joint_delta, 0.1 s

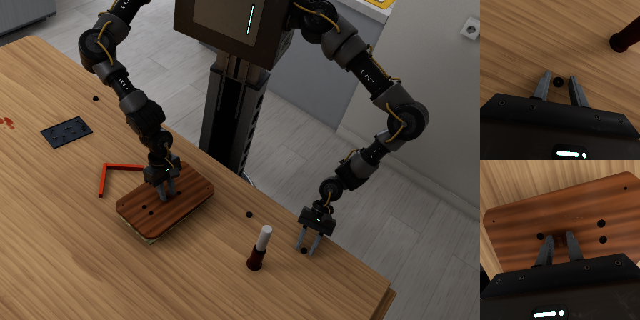R joints 71 2 -104 75 -53 -14 84, 508 51 78, 8 29 -95, 96 -28 0, 26. L joints 50 70 -121 98 20 -29 93, 419 504 17, 62 2 -78, 4 -100 0, 35. Torso joints 835. Base. Camera 1307 457 1250, -66 -17 -73, -42 89 17

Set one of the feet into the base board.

R499499499497501501498500 L499499501501499496504478 B500500500
